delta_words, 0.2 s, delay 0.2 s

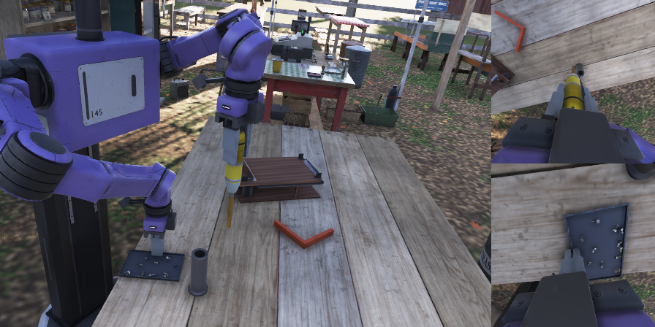R -168 670 784, 0 100 -1, -1 -1 -100, 3. L 12 319 683, 0 100 0, -53 0 -85, 34. Base. Camera 685, 4 45 89, 100 -10 0

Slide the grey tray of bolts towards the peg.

R right 28 up 2 away 48 tipaway 0 close 3 L up 1 away 1 tipaway 0 close 33 B500500500
